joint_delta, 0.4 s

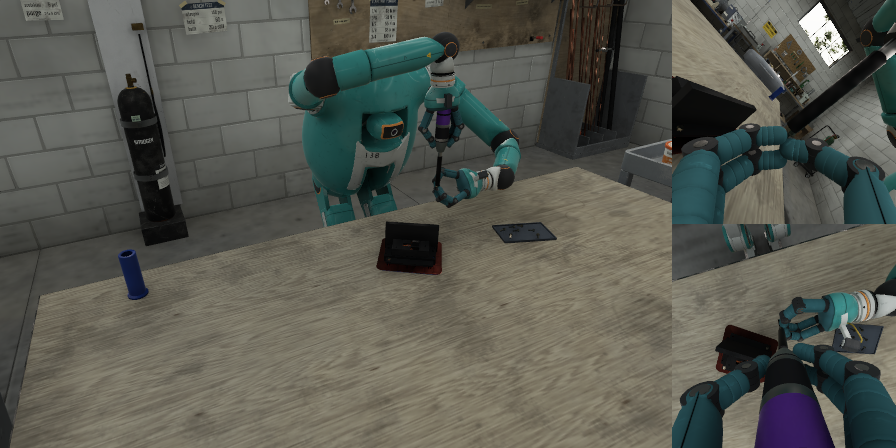R joints 124 45 -70 98 108 -95 5, 442 0 272, 0 5 -100, 21 98 5, 21, tips 0 -20 145, 12 17 145, -12 20 145. L joints 47 48 -37 103 -39 44 -132, 435 -2 131, -3 -100 3, -68 4 73, 0, tips 0 5 129, 12 -6 130, -12 -4 130. Torso joints 412. Base. Camera 1411 -722 664, -81 35 -47, 41 91 -3

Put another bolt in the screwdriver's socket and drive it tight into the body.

R498499503499499497480486t500529486i500481492m500475488 L502498500496500501500500t500498499i500502499m500501499 B500500500
